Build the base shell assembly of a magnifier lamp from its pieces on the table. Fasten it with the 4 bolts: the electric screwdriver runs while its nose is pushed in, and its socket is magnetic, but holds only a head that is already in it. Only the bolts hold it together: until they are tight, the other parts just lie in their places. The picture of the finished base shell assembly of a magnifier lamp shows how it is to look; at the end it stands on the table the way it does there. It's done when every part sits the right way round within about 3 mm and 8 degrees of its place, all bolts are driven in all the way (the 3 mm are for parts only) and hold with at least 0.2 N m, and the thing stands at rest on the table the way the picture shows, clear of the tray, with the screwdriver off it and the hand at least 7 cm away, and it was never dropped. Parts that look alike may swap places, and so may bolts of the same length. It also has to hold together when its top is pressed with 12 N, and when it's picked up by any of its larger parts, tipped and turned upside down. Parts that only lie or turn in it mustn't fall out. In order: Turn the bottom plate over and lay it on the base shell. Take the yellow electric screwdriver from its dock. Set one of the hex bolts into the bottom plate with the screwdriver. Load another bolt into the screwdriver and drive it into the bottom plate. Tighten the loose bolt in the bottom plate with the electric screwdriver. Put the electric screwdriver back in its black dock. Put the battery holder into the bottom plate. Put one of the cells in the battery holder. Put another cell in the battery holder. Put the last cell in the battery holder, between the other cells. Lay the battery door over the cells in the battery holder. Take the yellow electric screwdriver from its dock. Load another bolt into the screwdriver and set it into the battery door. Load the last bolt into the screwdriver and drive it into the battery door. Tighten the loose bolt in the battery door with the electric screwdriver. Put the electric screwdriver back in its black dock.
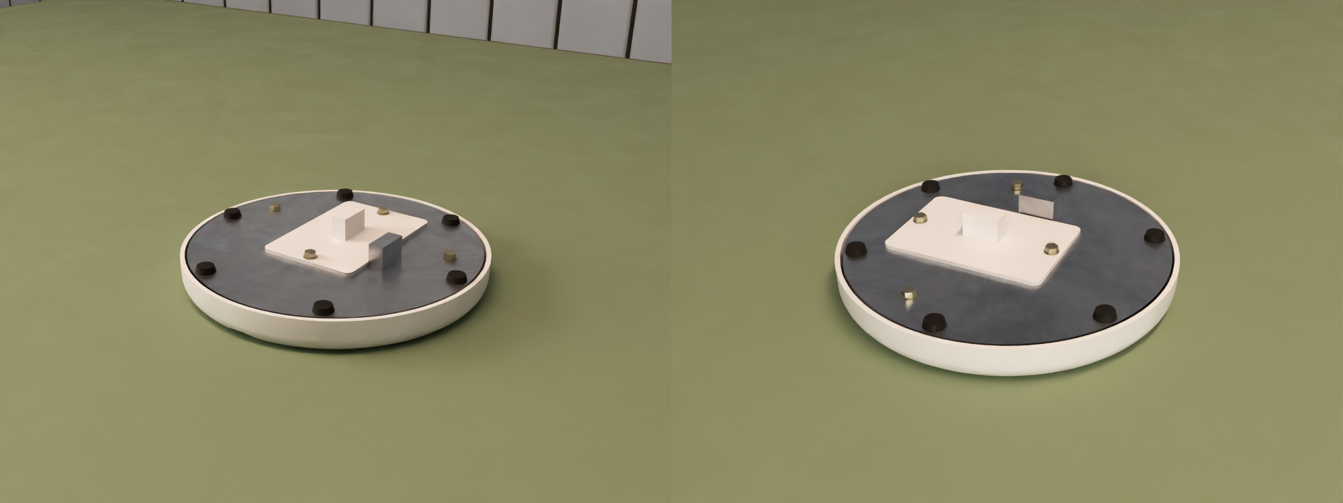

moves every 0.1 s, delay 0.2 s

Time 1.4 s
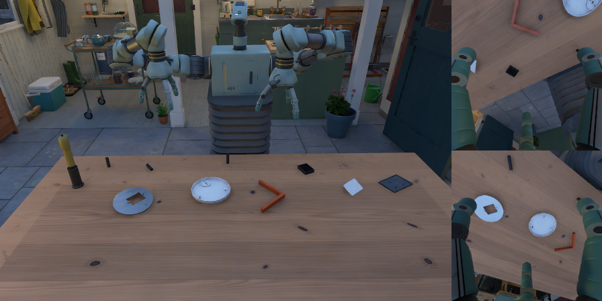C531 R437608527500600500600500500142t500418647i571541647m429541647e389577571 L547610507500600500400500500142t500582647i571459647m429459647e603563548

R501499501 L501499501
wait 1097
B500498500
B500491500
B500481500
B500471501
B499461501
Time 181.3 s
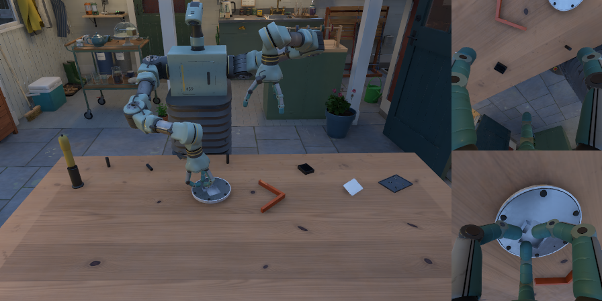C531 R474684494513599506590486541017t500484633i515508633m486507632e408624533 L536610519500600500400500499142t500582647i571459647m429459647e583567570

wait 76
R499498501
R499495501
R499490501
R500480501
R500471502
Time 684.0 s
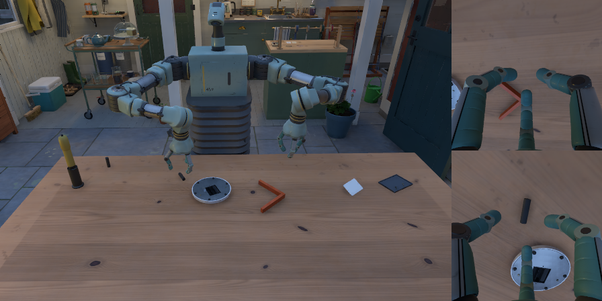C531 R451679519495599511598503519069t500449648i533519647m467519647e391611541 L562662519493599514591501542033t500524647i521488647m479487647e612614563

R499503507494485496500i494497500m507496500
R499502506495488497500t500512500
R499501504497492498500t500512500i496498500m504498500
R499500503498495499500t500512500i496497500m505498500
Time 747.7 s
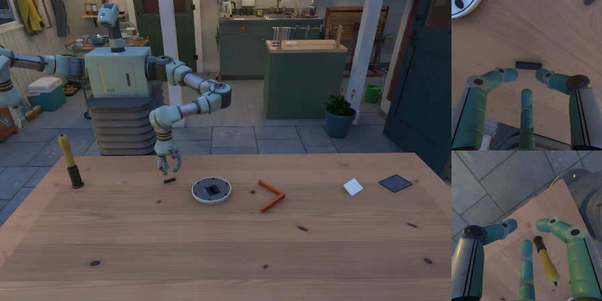C531 R296625518485597518590506544032t500476647i521512647m479512647e257570559 L437681516500600500459500409030t500523647i520488647m480489646e491617560

L501499504500450500500
L501499503500458500500
L501499502500469499500
L501499502500479500500e498509499
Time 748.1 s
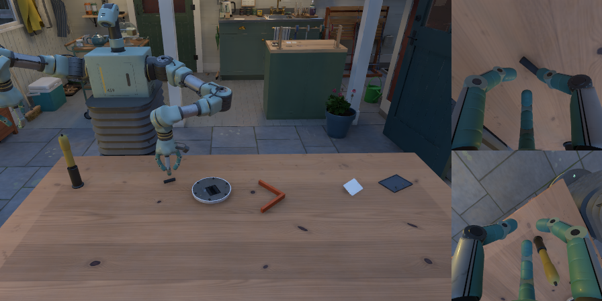C531 R296625518485597518590506544032t500476647i521512647m479512647e257570559 L437681517500600500520500402034t500525647i522487647m478488647e491621562

L500498501500489500500
hold
L500498501
hold
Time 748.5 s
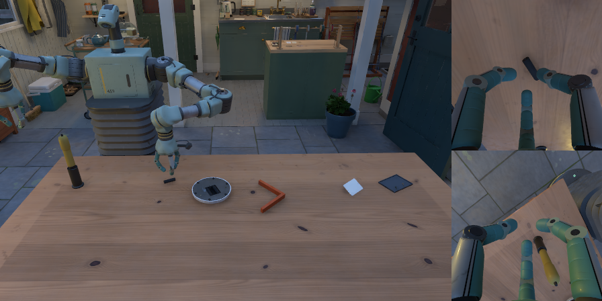C531 R296625518485597518590506544032t500476647i521512647m479512647e258571559 L438681517500600500543500410034t500525647i522487647m478488647e492623562

hold
L500499501
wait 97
L500500501
L500504501
L500509501
L499518501
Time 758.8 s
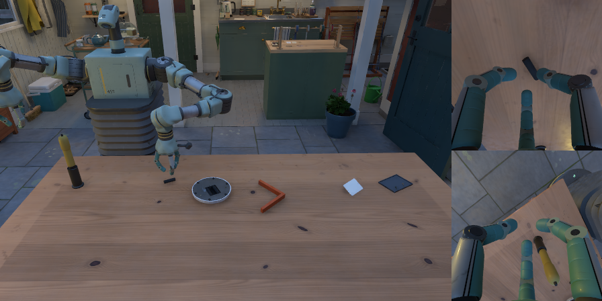C531 R296625518485597518590506544032t500476647i521512647m479512647e258571559 L438681517500600500543500410034t500525647i522487647m478488647e492624562

L499524501
L499525501
L500520501
L500513501
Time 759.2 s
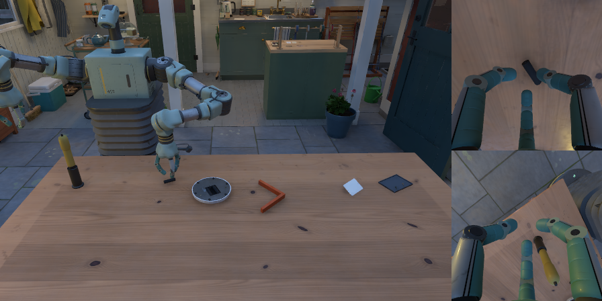C531 R296625518485597518590506544032t500476647i521512647m479512647e258571559 L438686517500600500543500410034t500525647i522487647m478488647e491626563

L500507501
hold
hold
hold
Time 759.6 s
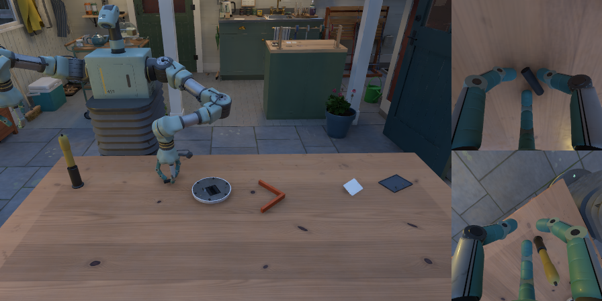C531 R296625518485597518590506544032t500476647i521512647m479512647e258571559 L438692517500600500543500410034t500525647i522487647m478488647e491629563

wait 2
L500499501
hold
Lt500495500i496503500m504502500
hold
Lt500495500i496502500m504502500
Lt500495500i495502500m504502500
Lt500495500i496502500m504502500
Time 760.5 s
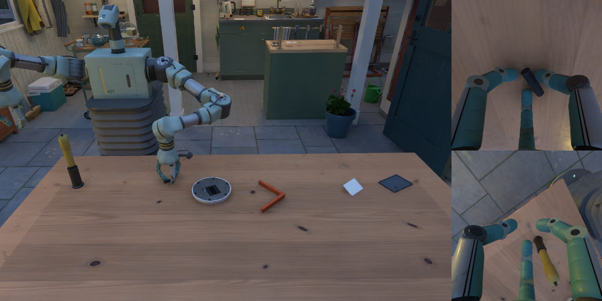C531 R296625518485597518590506544032t500476647i521512647m479512647e258571559 L438692517500600500543500410028t500521647i519489647m481489647e491630563

Lt500495500i496503500m504503500
Lt500499500i499501500m501501500
Lt500496498i495503498m504503498
Lt500493496i491506495m508505495
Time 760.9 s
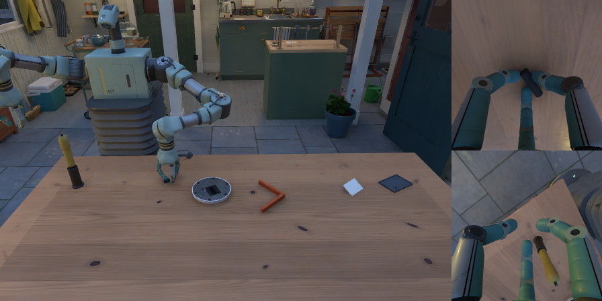C531 R296625518485597518590506544032t500476647i521512647m479512647e258571559 L438692517500600500543500410020t500517647i516490647m484490647e491630563

hold
Lt500492497i493506496m507505496
Li495505497
Lm504504498
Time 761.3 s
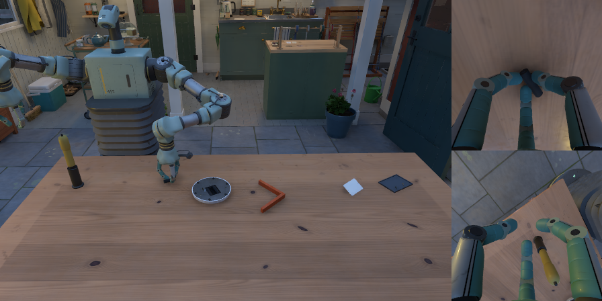C531 R296625518485597518590506544032t500476647i521512647m479512647e258571559 L438692517500600500543500410014t500517646i511491645m489492645e491630563

hold
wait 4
L499498501
L499497501
L499492501
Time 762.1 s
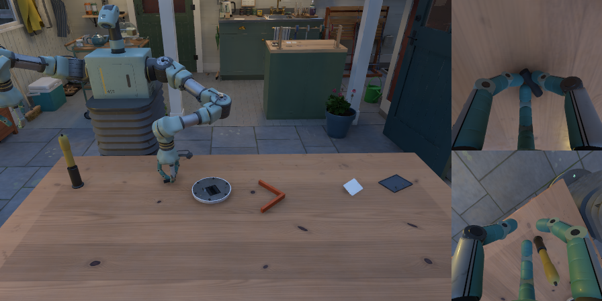C531 R296625518485597518590506544032t500476647i521512647m479512647e258571559 L438692517500600500543500410012t500517647i510492645m491492644e491630563

L499486501
L500482501
L500482501
L500487501
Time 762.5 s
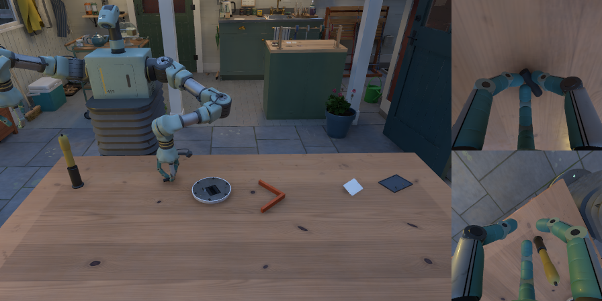C531 R296625518485597518590506544032t500476647i521512647m479512647e258571559 L437690517500600500543500410012t500516647i510492645m491492644e491629563

hold
hold
hold
hold
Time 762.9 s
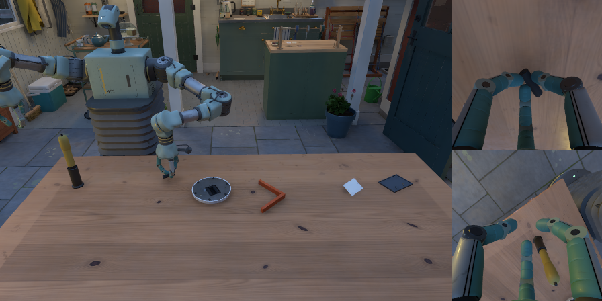C531 R296625518485597518590506544032t500476647i521512647m479512647e258571559 L437686517500600500543500410012t500516647i510492645m491492644e491626563

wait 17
L500497501
L500494501
L502490500500502500500
L507485497500508500500
L515481493500516499500
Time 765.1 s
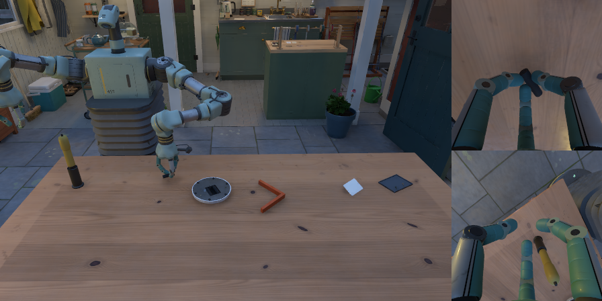C531 R296625518485597518590506544032t500476647i521512647m479512647e258571559 L437685517500600500543500410012t500516647i510492645m491492644e491626563

L526480488499527499500
L536482483498536498500
L544487479497545497500
L548491475495550495500
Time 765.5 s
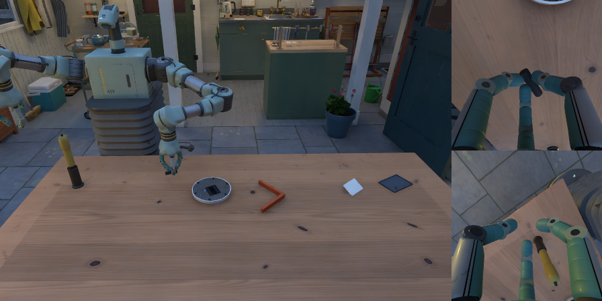C531 R296625518485597518590506544032t500476647i521512647m479512647e258571559 L443680514501600500524499403012t500516647i509492645m491492644e493622563

L550495475495552494500
L550497476494552493500
L551499476495553492500
L551501476495551491500
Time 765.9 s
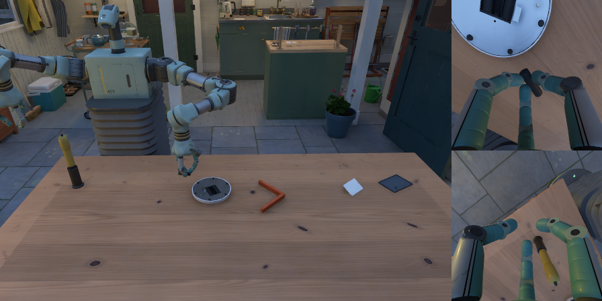C531 R297625518485597518590506544032t500476647i521512647m479512647e258571559 L459677505504600494468495405011t500516647i509492645m491492644e497615567

L549505477495546491500
L543509480496538492500
L535513484497528493500
L525514488498518495500
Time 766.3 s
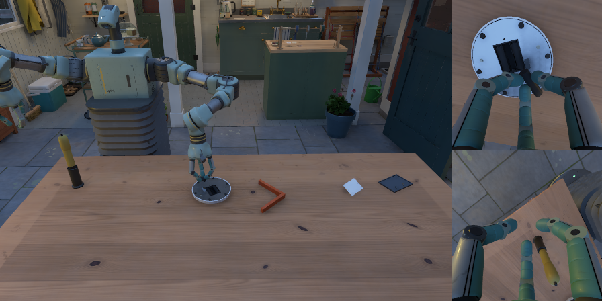C531 R297625518485597518590506544032t500476647i521512647m479512647e258571559 L475679497507599485422496437011t500516647i509492645m491492644e499612570

L515513492499510497500
L508509496
L503504499
hold
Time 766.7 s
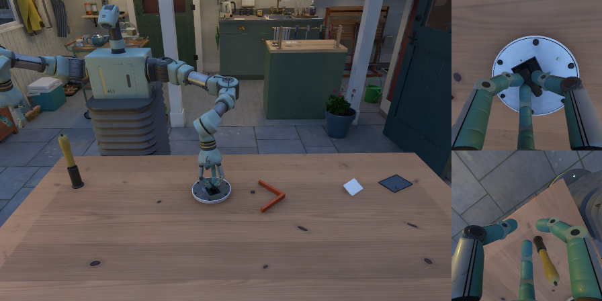C531 R297625518485597518590506544032t500476647i521512647m479512647e258571559 L484684493509598482410500455011t500516647i509492645m491492644e499614570

hold
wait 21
L499499501
L500502501501500501500
L500506500502500501500
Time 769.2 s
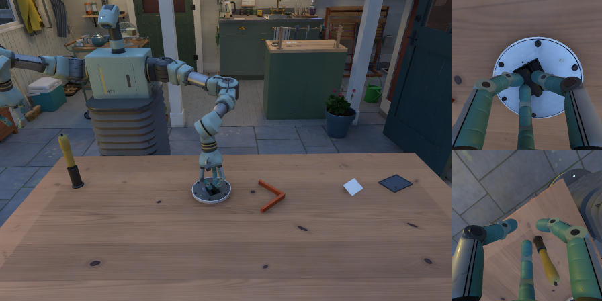C531 R297625518485597518590506544032t500476647i521512647m479512647e258571559 L485684492509598482410500456011t500516647i509492645m491492644e499614570

L501509500503500501500
L500510500503500501500
L500506502
L499502503502500501500
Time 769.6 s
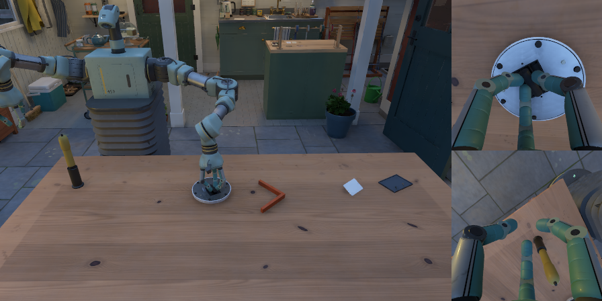C531 R297625518485597518590506544032t500476647i521512647m479512647e258571559 L485686492508598483410500456011t500516647i509492644m491492644e499615569

L498499503502500501500
L498499502504500502500
L499500501505500502500
L500500500505500502500
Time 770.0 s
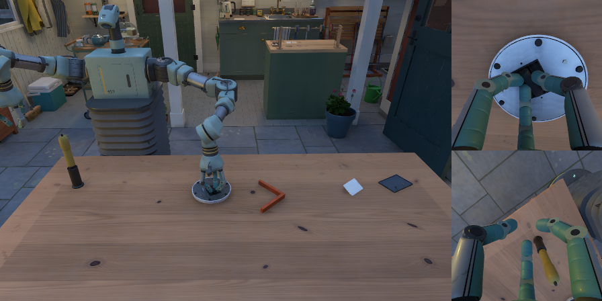C531 R297625518485597518590506544032t500476647i521512647m479512647e258571559 L485688493506599486410500456011t500516647i509492644m491492644e498616568

hold
hold
hold
hold
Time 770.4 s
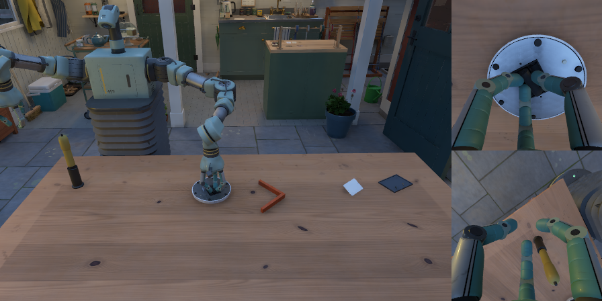C531 R297625518485597518590506544032t500476647i521512647m479512647e258571559 L485688492504600491410500456011t500516647i509492644m491492644e496616566

hold
hold
L499500501500500500500
Lt500494497i498504498m501504499
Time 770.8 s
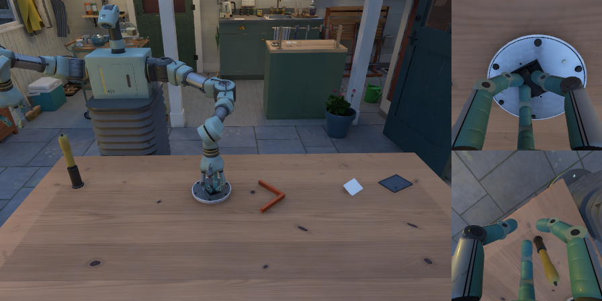C531 R297625518485597518590506544032t500476647i521512647m479512647e258571559 L485688492504600491410500456011t500516647i509492644m491492644e496616566

Lt500500498i504501500m496501501
Lt500506500i510498502m490498503
Lt500508500i511497502m488496502
Lt500508501i510496502m489496502
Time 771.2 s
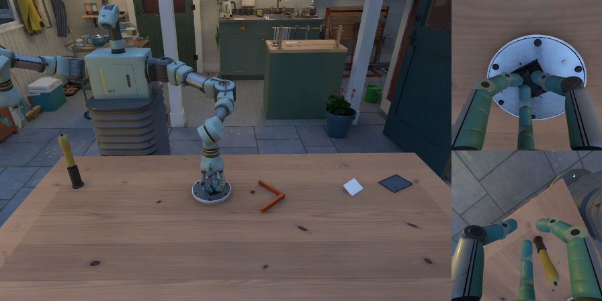C531 R297625518485597518590506544032t500476647i521512647m479512647e258571559 L485688492504600491410500456013t500517646i510491644m490491644e496616566

Lt500507501i505498501m491496502
Lt500502500i502499500m492497502
L500499502m492497502
Lt500500501
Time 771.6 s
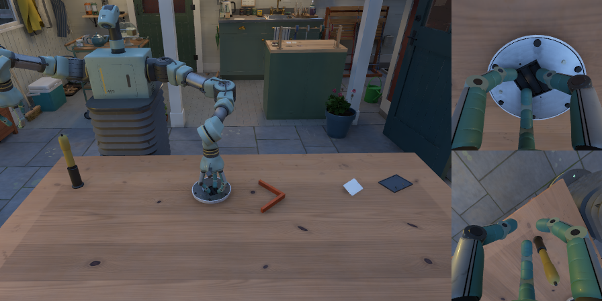C531 R297625518485597518590506544032t500476647i521512647m479512647e258571559 L484688492504600491410500456030t500524646i521488647m482489645e496616566

Lm493497503
hold
hold
hold
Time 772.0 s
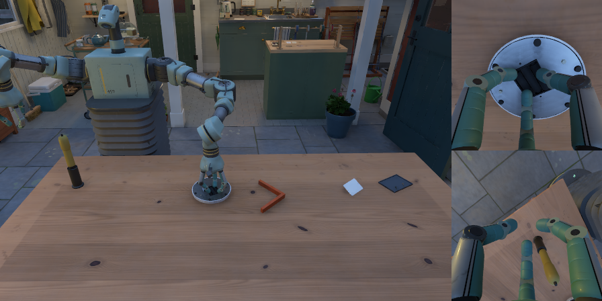C531 R297625518485597518590506544032t500476647i521512647m479512647e258571559 L484688492504600491410500456033t500524647i521488646m479488646e496616566

hold
hold
Lm496498502
hold
hold
Lm497498502
hold
hold
L500501501m497499502
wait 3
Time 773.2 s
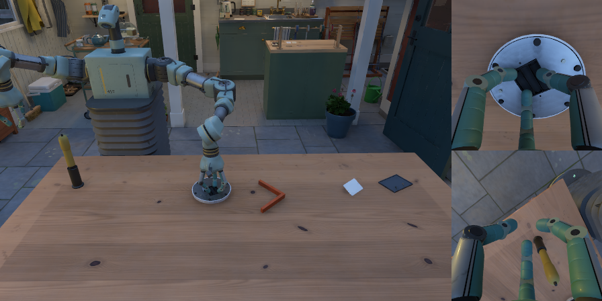C531 R296625518485597518590506544032t500476647i521512647m479512647e258571559 L484688493504600492410500456033t500524647i521488646m479488647e496615566

hold
Lm497499502
hold
hold
hold
Lm498499501
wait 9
L500497501500499500500
L500494501500496500500t500497499i497502500m502501500
L499491501501486502500t500493498i493504498m508504497
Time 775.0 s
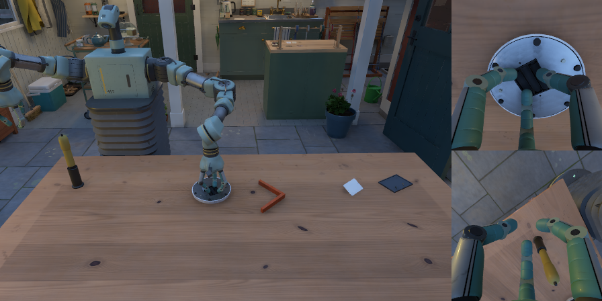C531 R296625518485597518590506544032t500476647i521512647m479512647e258571559 L484688493504600492410500456033t500524647i521488646m479488647e496615566

L498489501502476503500t500486494i484509492m518510491
L497491501504466505500t500478489i475514484m527516483
L497495501505463504500t500474484i470517476m531518475
L498501500505470503500t500481489i478513483m522513482
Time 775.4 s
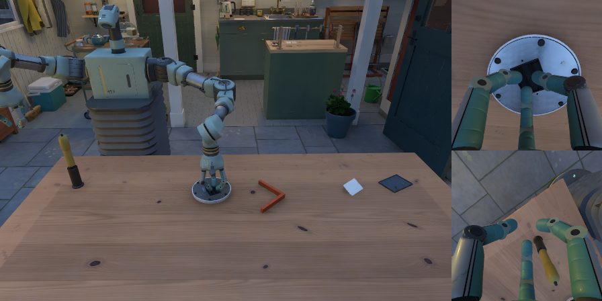C531 R297625518485597518590506544032t500476647i521512647m479512647e258571559 L484686493503600494419499441009t500514643i511494642m490494642e496615565

L498505500503480502500t500485492i481510487m520510486
L499506500t500487493i484508489m517509488
L499506501t500510505i510493507m490493507
L499505501
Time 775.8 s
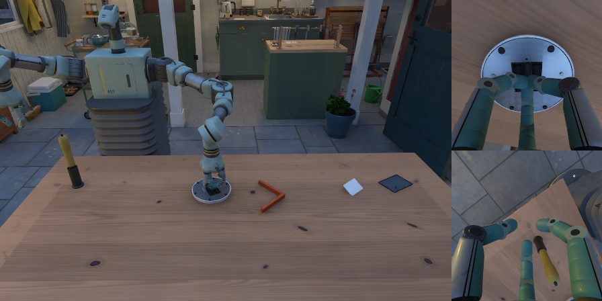C531 R297625518485597518590506544032t500476647i521512647m479512647e258571559 L484686493500600500441500419000t500507641i505498639m495498640e493616562

L499504501
L499502501t500504502
hold
hold
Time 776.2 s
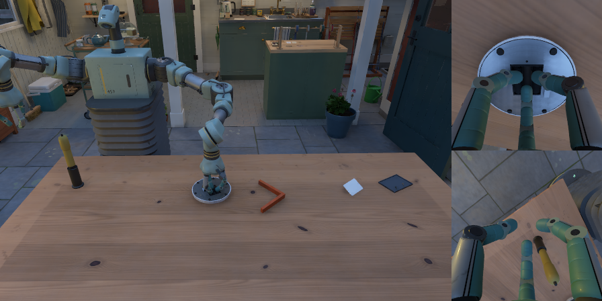C531 R297625518485597518590506544032t500476647i521512647m479512647e258571560 L484688493500600500444500417016t500516646i514492646m486492646e493617562

Li501499501m498499501
Lt500502501
hold
Lt500502501
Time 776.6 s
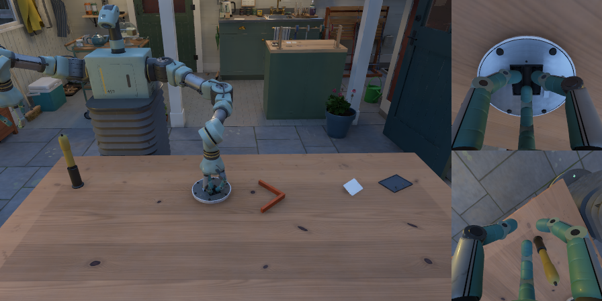C531 R296625518485597518590506544032t500476647i521512647m479512647e258571559 L483688492500600500444500417017t500516646i515491646m486492646e493617562

Lt500502501i501500501
hold
hold
Lm498499500
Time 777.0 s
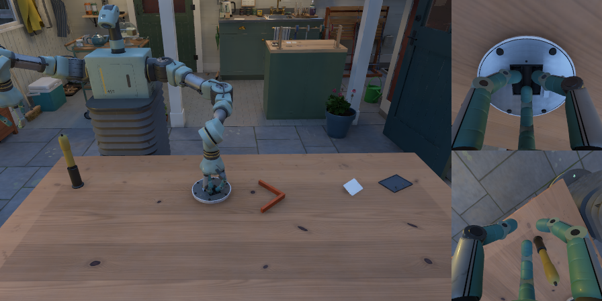C531 R296625518485597518590506544032t500476647i521512647m479512647e258571559 L483688492500600500444500417018t500517647i515491646m485491647e493617562

Lt500502500i502499501
hold
Lm500501500
Lm501501500
Lt500501501
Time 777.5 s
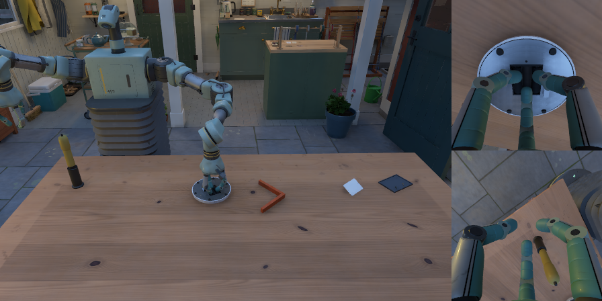C531 R296625518485597518590506544032t500476647i521512647m479512647e258571559 L483688492500600500444500417020t500518646i514492646m484491646e493617562

hold
Li503499501
hold
Lt500501500
hold
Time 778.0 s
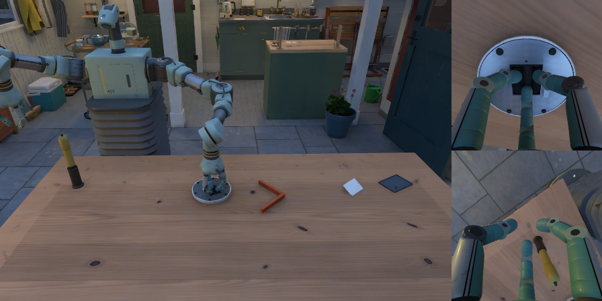C531 R296625518485597518590506544032t500476647i521512647m479512647e258571559 L483688492500600499444499417019t500518647i515491647m485491646e493617562

Lt500500501
hold
hold
Li502499501
